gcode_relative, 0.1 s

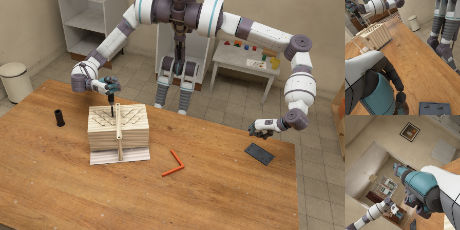R 563 -114 364, -57 82 7, 82 57 8, 0, tips 84 117 98, 32 51 83, 7 44 70. L 453 597 146, -12 -5 -99, -1 100 -5, 0, tips 24 -46 133, 27 -71 135, 8 -54 93. Base. Camera 1587 381 1150, -74 -17 -65, -29 95 8

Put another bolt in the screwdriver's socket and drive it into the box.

T2 G91 G1 X-2.7 Y11.3 Z-17.0 A-0.2 B-0.2 C-2.0 S0.0
